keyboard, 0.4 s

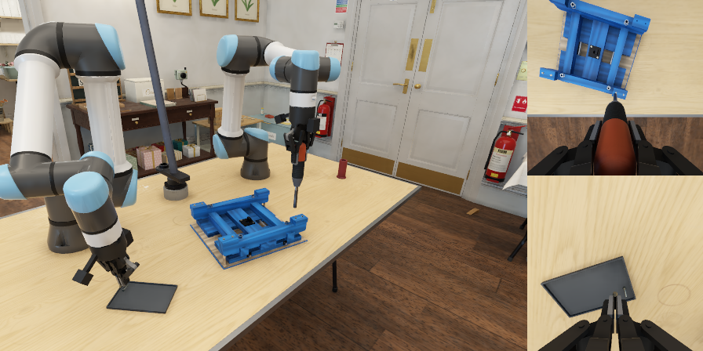R -329 554 654, 4 97 24, -92 -6 38, 2. L 121 317 943, 2 100 -2, 68 0 73, 36. Camera 624, 1 38 92, 100 -4 0

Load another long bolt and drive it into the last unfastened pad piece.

R> d15 r17 w15 i17 e30 j8 x1 L> a71 r29 s36 x35
